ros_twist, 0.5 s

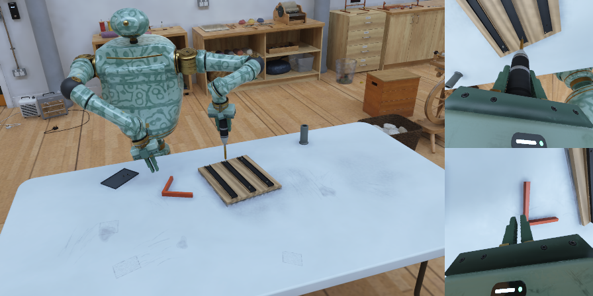R 454 95 96, 1 27 -96, -6 96 27, 9. L 315 397 206, -26 6 -96, -25 -97 0, 37. Base. Camera 1844 425 893, -89 -2 -46, 0 100 -5

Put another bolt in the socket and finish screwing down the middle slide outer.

right_twist: {linear: {x: -0.123, y: -0.172, z: -0.034}, angular: {x: -0.35, y: -0.18, z: 1.13}}
right_gripper: {position: 0.019}
left_twist: {linear: {x: -0.001, y: 0.000, z: -0.005}, angular: {x: -0.01, y: 0.00, z: 0.00}}
left_gripper: {position: 0.027}
cmd_vel: {linear: {x: 0.000, y: 0.000}, angular: {z: 0.000}}
